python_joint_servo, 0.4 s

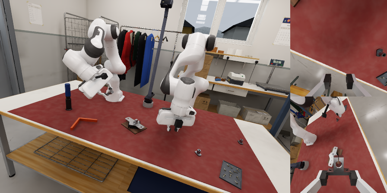R joints -24 17 39 113 46 66 -81, 594 -103 297, -24 75 -62, 88 -11 -47, 41. L joints 28 10 -21 134 11 38 26, 571 297 164, -2 -5 -100, -46 89 -3, 28. Camera 1262 304 576, -90 -25 -35, -31 94 13
right.servo_j([-0.414, 0.300, 0.684, 1.976, 0.804, 1.146, -1.418])
right.gripper.move(0.041)
left.servo_j([0.485, 0.182, -0.367, 2.333, 0.187, 0.659, 0.451])
left.gripper.move(0.028)

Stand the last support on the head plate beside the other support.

right.servo_j([-0.377, 0.304, 0.740, 2.056, 0.924, 1.078, -1.485])
right.gripper.move(0.031)
left.servo_j([0.457, 0.208, -0.287, 2.198, 0.570, 0.902, 0.044])
left.gripper.move(0.038)
